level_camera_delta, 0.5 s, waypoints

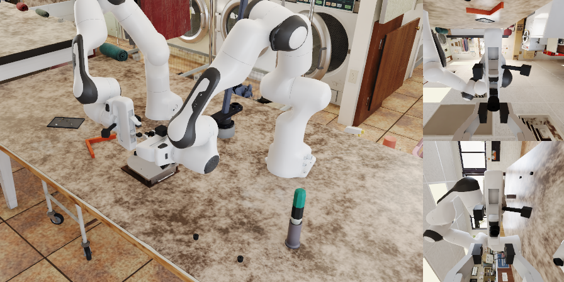R -250 713 1291, 76 0 -65, 0 100 0, 30. L -204 714 1253, -77 -1 64, -64 0 -77, 16. Camera 924, 1 51 86, 100 -2 0

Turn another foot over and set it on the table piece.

R526503480500500500500 L500500500500500500484
